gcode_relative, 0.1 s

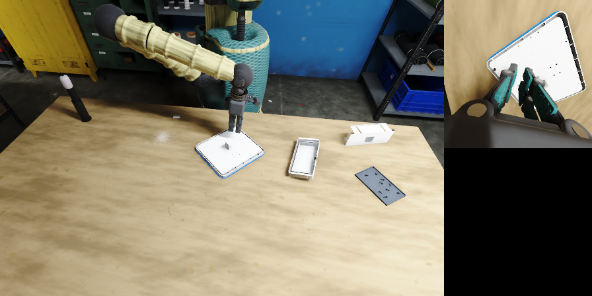R 515 -200 80, 0 -5 -100, 86 -51 2, 14. Base. Camera 1205 -485 750, -65 21 -73, 32 95 -1

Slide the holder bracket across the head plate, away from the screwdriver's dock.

G91 G1 X5.8 Y-4.4 Z1.3 A0.3 B0.0 C-3.9 S14.2
